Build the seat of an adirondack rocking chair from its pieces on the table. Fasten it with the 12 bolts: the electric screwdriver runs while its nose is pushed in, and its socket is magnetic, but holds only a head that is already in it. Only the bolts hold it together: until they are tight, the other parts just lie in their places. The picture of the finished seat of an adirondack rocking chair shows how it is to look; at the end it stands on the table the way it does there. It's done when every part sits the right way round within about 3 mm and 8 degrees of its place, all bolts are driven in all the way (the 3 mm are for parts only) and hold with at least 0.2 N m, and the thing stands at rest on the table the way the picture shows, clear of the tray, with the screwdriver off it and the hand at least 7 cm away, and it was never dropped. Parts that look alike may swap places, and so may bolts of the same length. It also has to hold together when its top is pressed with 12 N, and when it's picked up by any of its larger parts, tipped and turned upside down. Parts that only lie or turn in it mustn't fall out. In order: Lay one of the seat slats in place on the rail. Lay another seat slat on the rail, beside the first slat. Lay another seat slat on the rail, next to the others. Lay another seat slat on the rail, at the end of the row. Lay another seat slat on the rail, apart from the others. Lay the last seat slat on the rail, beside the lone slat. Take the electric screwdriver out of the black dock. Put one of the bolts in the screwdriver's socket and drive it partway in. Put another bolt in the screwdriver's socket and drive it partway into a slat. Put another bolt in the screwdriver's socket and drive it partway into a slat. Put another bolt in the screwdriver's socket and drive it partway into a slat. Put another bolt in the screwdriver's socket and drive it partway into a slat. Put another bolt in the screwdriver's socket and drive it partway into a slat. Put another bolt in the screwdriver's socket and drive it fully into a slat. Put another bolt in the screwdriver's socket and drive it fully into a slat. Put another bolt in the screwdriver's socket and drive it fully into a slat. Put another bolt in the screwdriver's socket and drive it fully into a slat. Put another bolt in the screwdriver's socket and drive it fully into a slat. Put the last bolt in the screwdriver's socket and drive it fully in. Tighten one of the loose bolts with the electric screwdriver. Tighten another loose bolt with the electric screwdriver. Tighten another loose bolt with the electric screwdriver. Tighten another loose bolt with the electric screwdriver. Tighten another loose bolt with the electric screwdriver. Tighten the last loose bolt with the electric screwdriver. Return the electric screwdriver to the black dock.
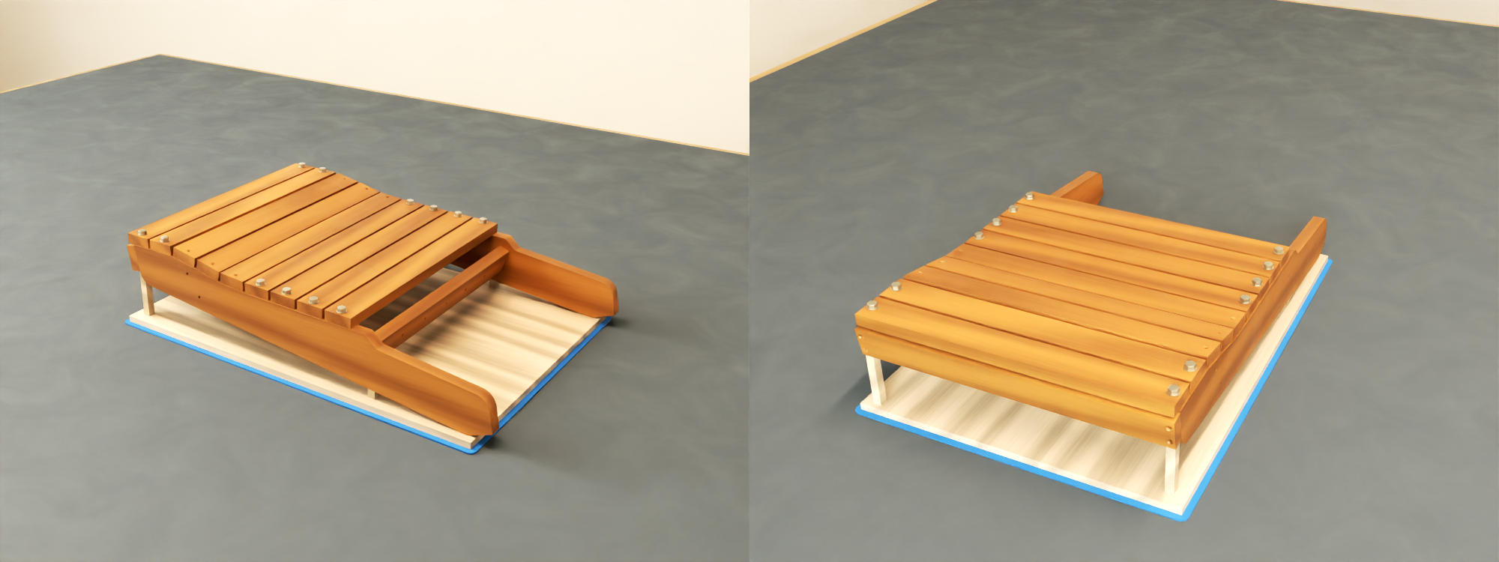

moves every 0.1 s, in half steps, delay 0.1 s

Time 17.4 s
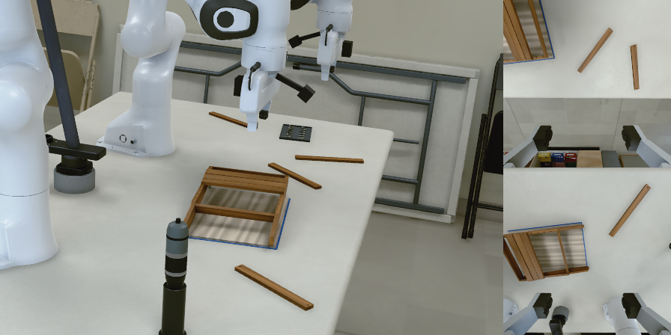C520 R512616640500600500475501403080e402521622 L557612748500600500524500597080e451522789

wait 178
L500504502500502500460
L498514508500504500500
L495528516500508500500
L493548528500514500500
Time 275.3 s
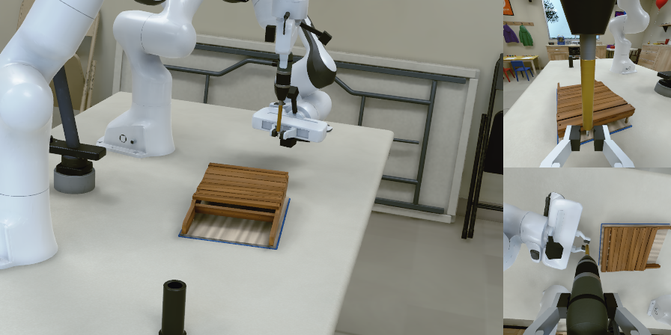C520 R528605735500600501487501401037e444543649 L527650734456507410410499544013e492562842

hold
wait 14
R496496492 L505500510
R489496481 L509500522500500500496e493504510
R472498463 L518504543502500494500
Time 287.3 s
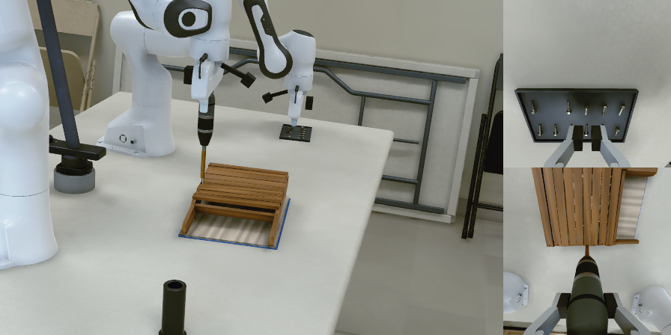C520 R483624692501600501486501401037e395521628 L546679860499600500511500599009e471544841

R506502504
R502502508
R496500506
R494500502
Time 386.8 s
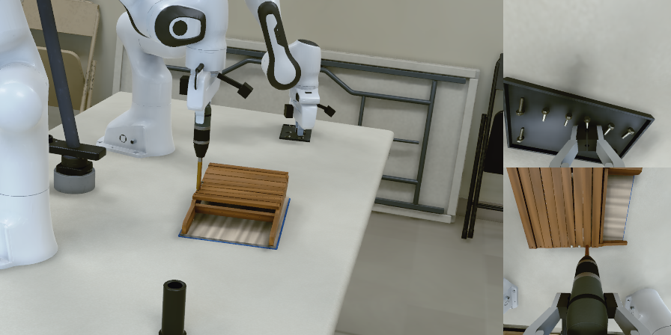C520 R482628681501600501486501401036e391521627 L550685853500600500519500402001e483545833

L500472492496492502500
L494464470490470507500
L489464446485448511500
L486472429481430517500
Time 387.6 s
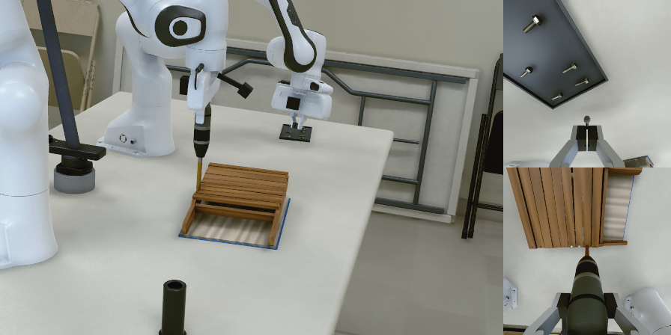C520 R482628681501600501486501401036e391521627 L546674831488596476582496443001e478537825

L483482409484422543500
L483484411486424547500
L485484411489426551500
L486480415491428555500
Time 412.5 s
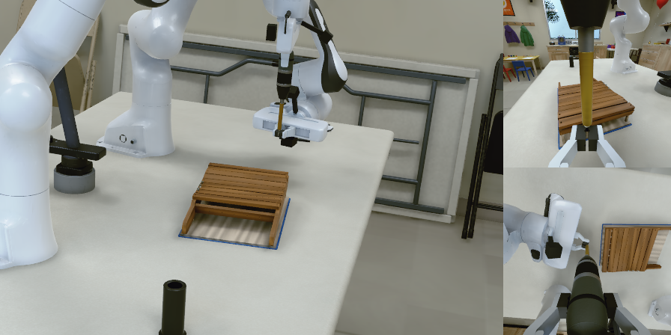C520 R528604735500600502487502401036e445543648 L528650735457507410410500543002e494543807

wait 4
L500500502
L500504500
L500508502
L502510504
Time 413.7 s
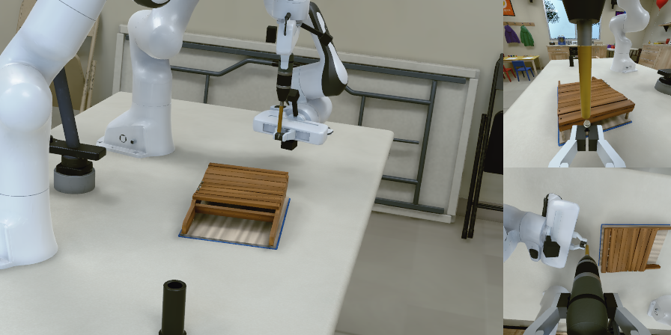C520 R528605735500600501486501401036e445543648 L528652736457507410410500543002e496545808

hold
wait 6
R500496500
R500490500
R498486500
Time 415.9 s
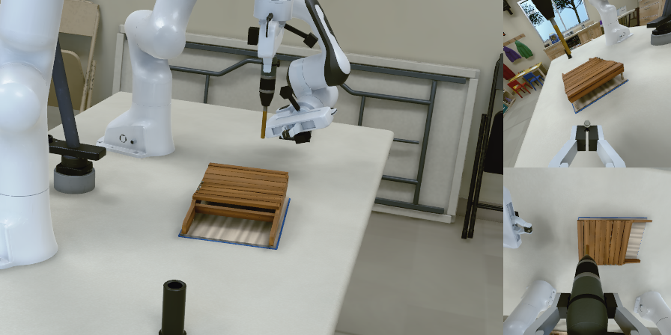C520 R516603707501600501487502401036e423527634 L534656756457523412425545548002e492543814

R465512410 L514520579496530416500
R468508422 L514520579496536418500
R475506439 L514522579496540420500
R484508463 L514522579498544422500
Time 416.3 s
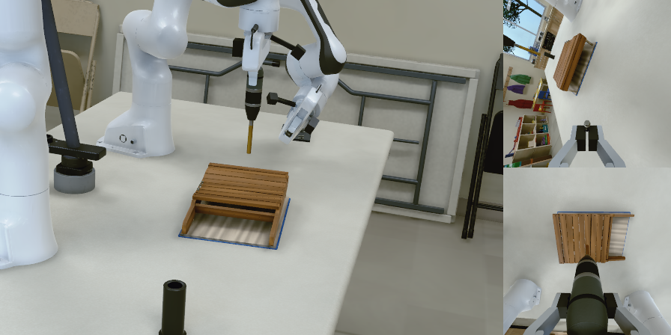C520 R509606687501600501487502401036e407522629 L537661774461546420479580556002e487539815

R493510482 L512520581500548424500
R498510492 L510520580500552426500
R498508498 L512520579502556430500
R498506500 L514520579505560434500
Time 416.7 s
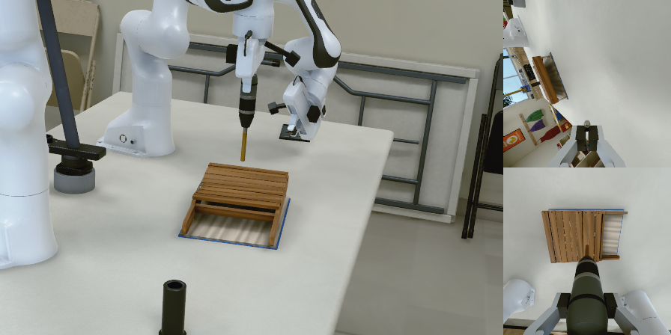C520 R506608682501600501486501401036e404522628 L540665791467566432547574549002e483537817

R500502502 L514520579505564436500
L512518579505566440500e485498517
L514518577507568444500
L514518577511572447500
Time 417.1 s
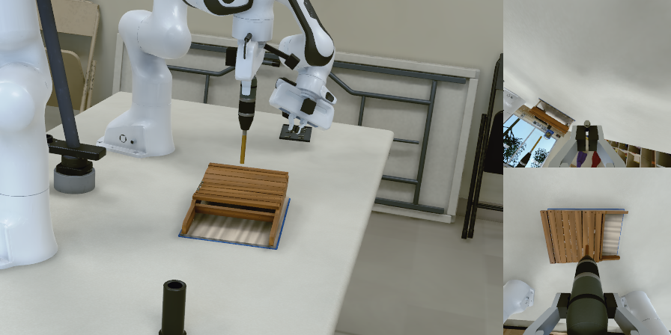C520 R506609682500600501486501401036e404522628 L543669809474582448591538515002e480536820

L512518577513576451500
L510518582514576453500
L512520581516578459500
L514520581518580463500
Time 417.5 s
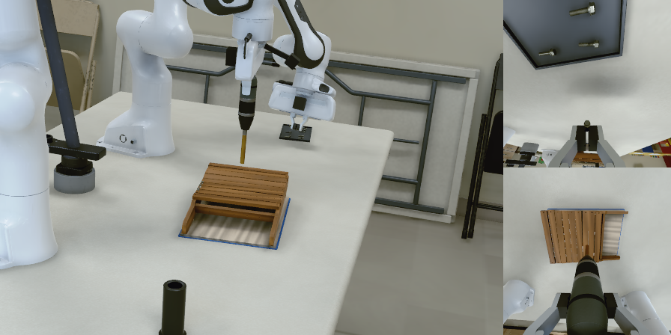C520 R506609682501600501486501401036e404522628 L546673826484593468592502461002e478537823

L514520579520582469500
L512520577521578473500
L510518570521572479500
L507516558517558483500
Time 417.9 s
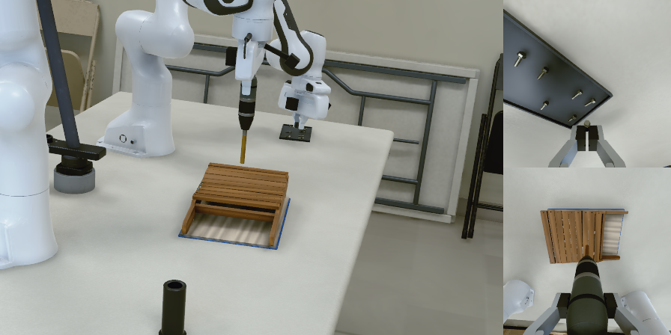C520 R506609682501600501486501401036e404522628 L549677844494599488551493414002e479539828

L506516538513540489500
L503518520508524496500
L504516508504512498500
L502514504
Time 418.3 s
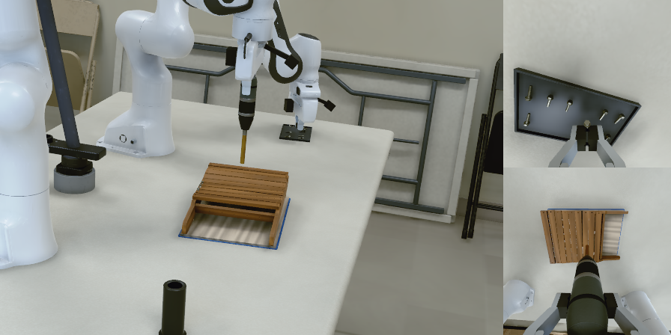C520 R506609682501600501486501401036e404522628 L550681853500600499520499402002e480542832

L502512500
L500512500
L500512500
L500508500
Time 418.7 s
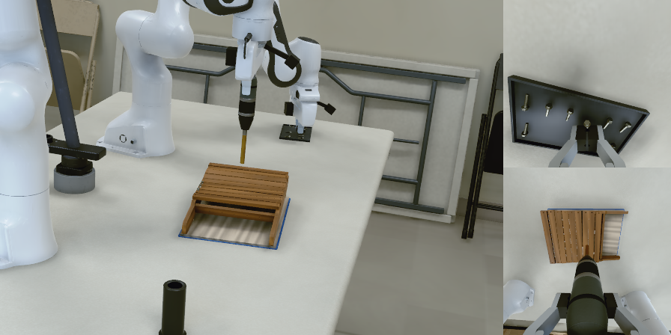C520 R506609682501600501486501401036e404522628 L550684853500600500518500402002e482544833

hold
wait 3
L500500500500500500515
L500500500500500500507
hold
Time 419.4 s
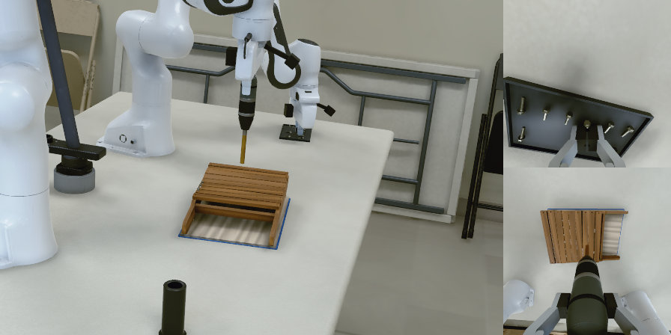C520 R506609682501600501486501401036e404522628 L550685853500600500518500402002e482545833

hold
hold
hold
hold
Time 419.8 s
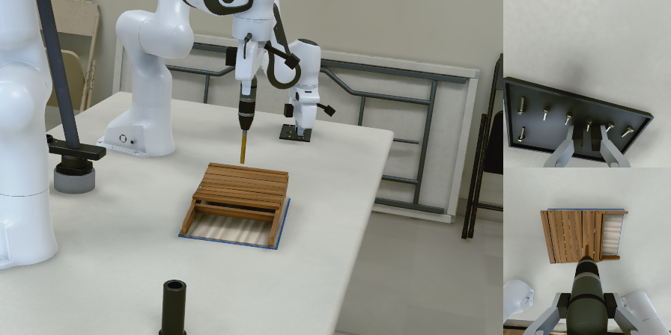C520 R506609682501600501486501401036e404522628 L550685853500600500518500402009e482545833

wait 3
L500496500
L500490500
L500484500
L500484498
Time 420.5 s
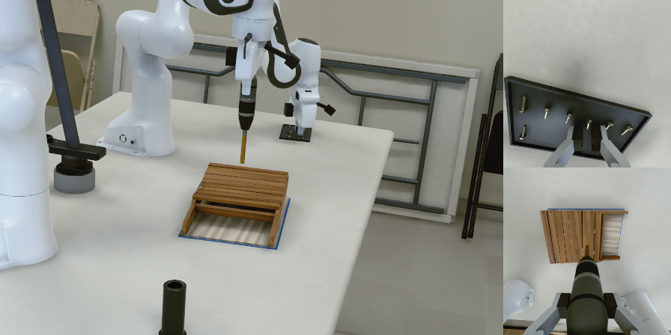C520 R506609682501600501486501401036e404522628 L550684853500600500518500402009e482544833

L500486500
L502490502
L502492502
hold
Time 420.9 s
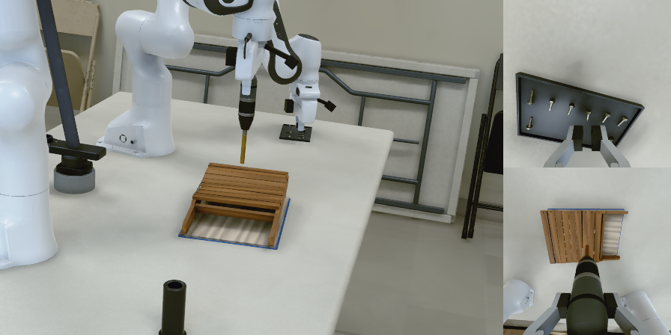C520 R506609682501600501486501401036e404522628 L551681853500600500518500402009e480542832

L500500500
hold
hold
hold
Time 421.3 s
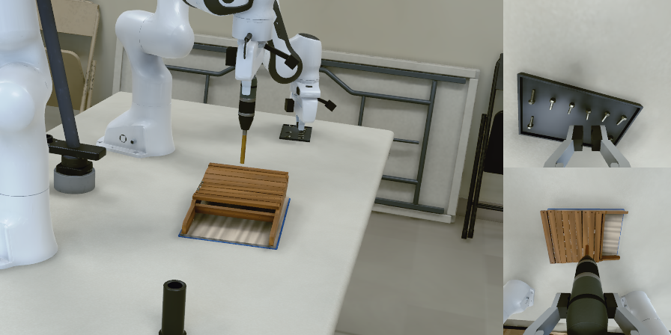C520 R506609682501600501486501401036e404522628 L551680853500600500518500402009e480542832

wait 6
L500504498
L498512498
L496516498
L498516500
L500514500
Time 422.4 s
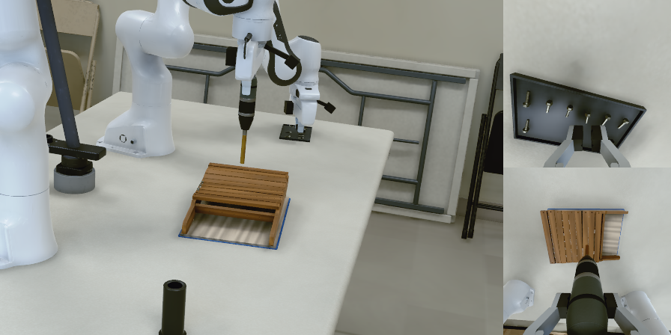C520 R506609682501600501486501401036e404522628 L550683853500600500518500402009e481543833

L498512498
L498506498
L500504500
hold
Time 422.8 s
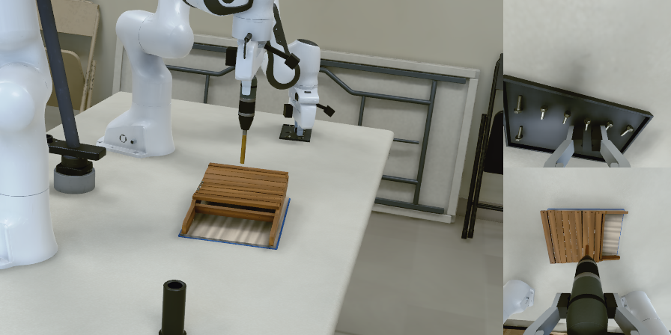C520 R506609682501600501486501401036e404522628 L550685853500600500518500402009e482545833

hold
L500500500502498500491
hold
L500500500500500500500
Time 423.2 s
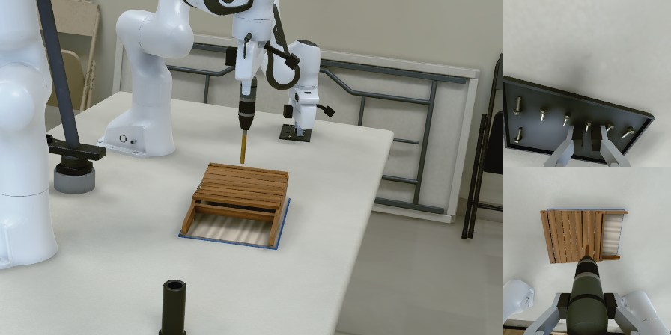C520 R506609682501600501486501401036e404522628 L550685853500600500519500402006e483545833

hold
hold
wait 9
L500498500
L500488500
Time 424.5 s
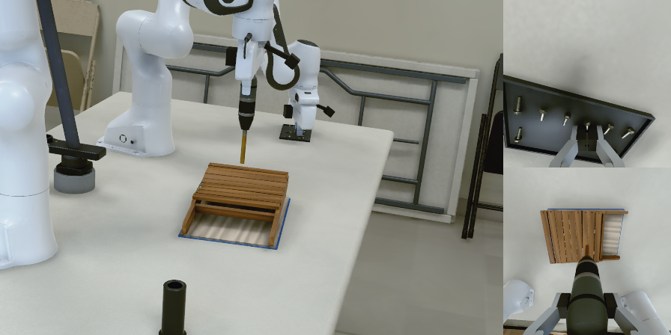C520 R506609682501600501486501401036e404522628 L550685853500600500519500402001e483545833

L498476496498496500500
L495466476492478504500
L492464452487454511500
L488468433483434517500
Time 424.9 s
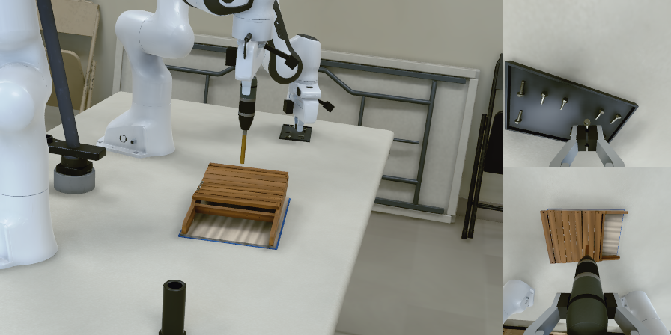C520 R506609682500600501486501401036e404522628 L549680849499600496531497405001e480542831

L486478421479422523500
L485482413477418527500
L485480411480418533500
L487480411482420537500
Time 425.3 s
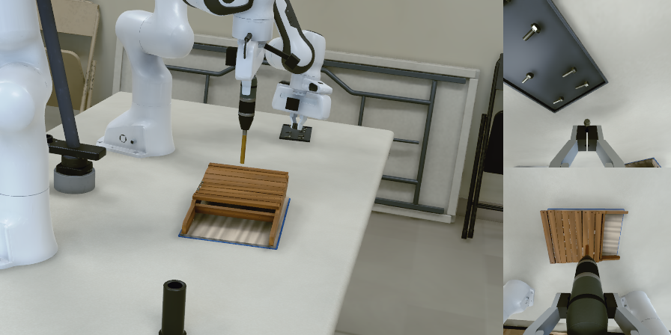C520 R506609682500600501486501401036e404522628 L546675832489597478580495440001e478537825

L487484411484422541500
L485486411486424547500
L483484411487424551500
L483482411489428553500
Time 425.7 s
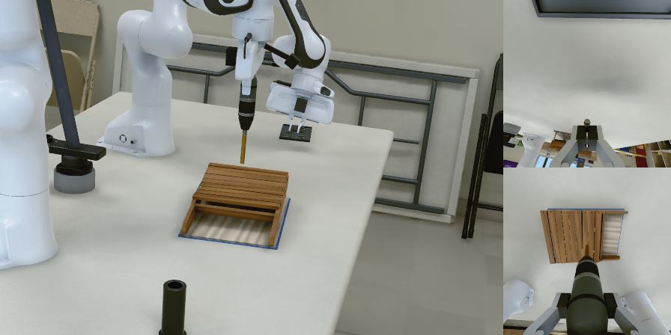C520 R506609682501600501486501401036e404522628 L543671813479588458598521494001e478535820

L483480413491430557500
L483480413493434562500
R500498502 L484480415495436564500
R505496510 L484480415498440568500
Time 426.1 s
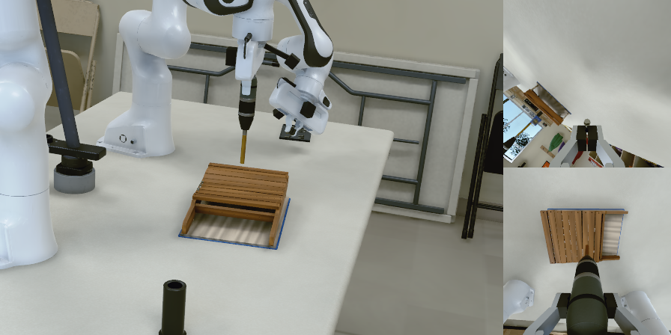C520 R506609682501600501486501401036e404522628 L539667794470574440570560539001e480535816

R509494522 L485480413498444572500
R516494541 L485480413500448574500
R523492559 L486480415502452576500
R528488579 L486480415502456580500
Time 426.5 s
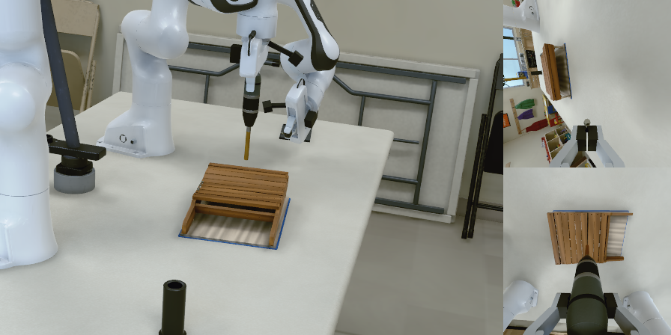C520 R509609688500600500486501401036e408522629 L536663775463556426508581558001e483536814

R533486590 L483480413502460582500
R535488594 L483482413504464584500e526520501
R537488594 L484484415506470584500
R539486594 L484484415504474586500
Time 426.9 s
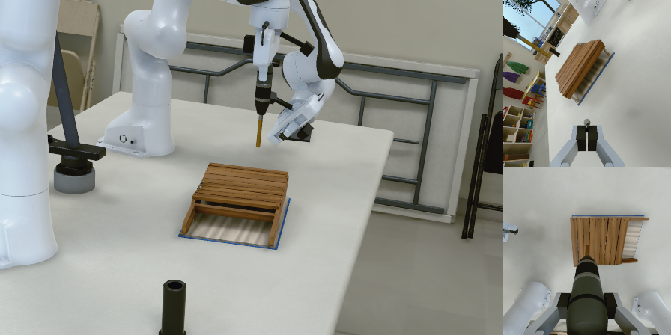C520 R516606707500600500486500401036e422527634 L532659757458535416444563554001e488539812

R539484590 L486484415504480584500
R537486586 L486486429506486572500
R534490580 L489488444505492558500
R527492565 L496490462502494540500
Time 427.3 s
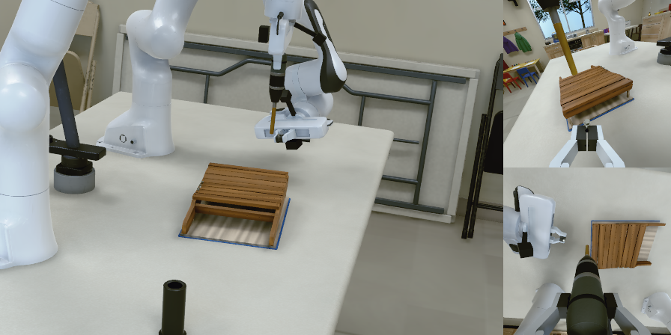C520 R525603727500600500486500401036e438536642 L529655740456514411413518546001e494544810

R520494545 L499494476501496526500
R511500525 L499496486501498516500
R507510510 L498498492500500508500
R502512502 L498498496500500504500
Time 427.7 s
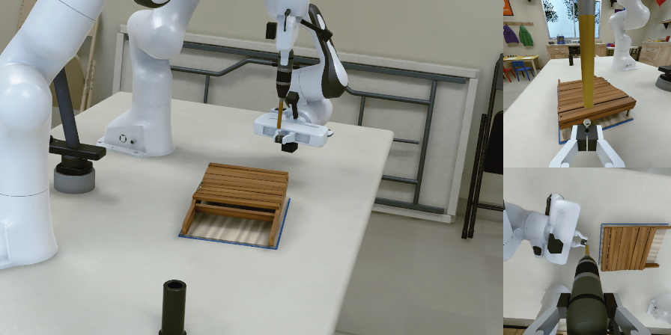C520 R528603735500600501486501401036e445543648 L528654735456507410410500544001e497546809

R500506500
R500500500
hold
hold
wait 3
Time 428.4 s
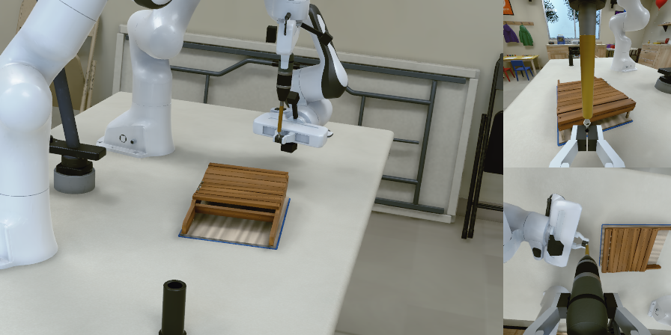C520 R529605735500600501487501401036e445544648 L528654735456507410410499544001e497546809

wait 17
L500498500500500500509
L498496498
L498494498
L500494498
L500492500500500500509
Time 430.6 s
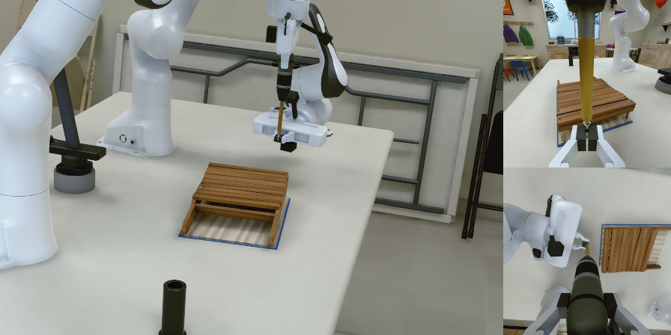C520 R529605735500600501487501401036e445544648 L528653735456507410410499544002e497546809

L500490500
L500490500
L500490500
L500490500500500500509
